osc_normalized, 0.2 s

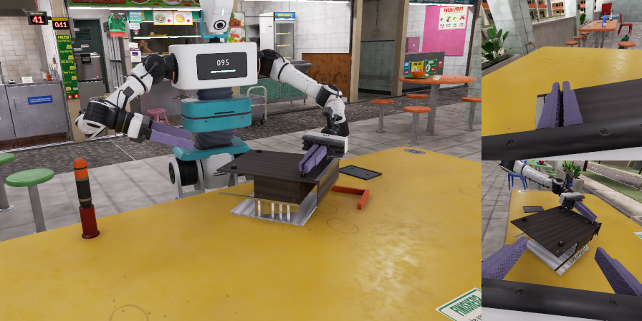R 487 -247 238, 20 91 -35, 98 -21 0, 128. L 682 29 167, 52 -82 -23, -83 -55 7, 6. Base. Camera 1559 -531 500, -88 37 -29, 40 92 -4

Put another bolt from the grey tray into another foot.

[0.000, 0.000, 0.000, 0.000, 0.000, 0.000, -1.00, 0.002, 0.002, 0.002, 0.000, -0.001, 0.024, 1.00, 0.000, 0.000, 0.000]
